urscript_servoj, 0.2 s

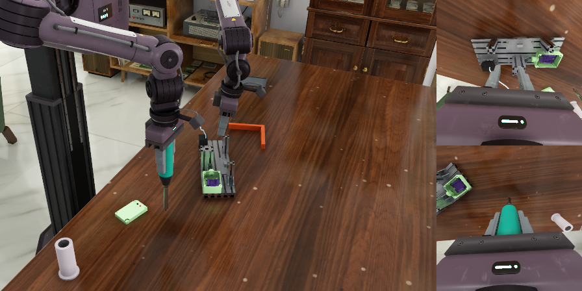R joints 109 57 -123 106 -71 5 -43, 456 -302 210, 0 -1 -100, -1 -100 1, 36. L joints 89 9 -111 72 -71 15 -6, 488 17 148, -16 -5 -99, 33 -94 0, 37. Torso joints 802. Base. Camera 883 -1139 873, -28 79 -54, 93 36 4
servoj([1.8981, 1.0030, -2.1523, 1.8482, -1.2365, 0.0789, -0.7520]) # right
rq_move(172) # right
servoj([1.5526, 0.1550, -1.9394, 1.2599, -1.2344, 0.2612, -0.1087]) # left
rq_move(169) # left
set_torso([0.802])
set_base([0.000, 0.000, 0.0000])

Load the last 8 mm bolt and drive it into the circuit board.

servoj([1.9010, 1.0042, -2.1506, 1.8520, -1.2396, 0.0794, -0.7502]) # right
rq_move(194) # right
servoj([1.5531, 0.1572, -1.9390, 1.2636, -1.2347, 0.2591, -0.1069]) # left
set_base([0.010, -0.048, -0.0018])
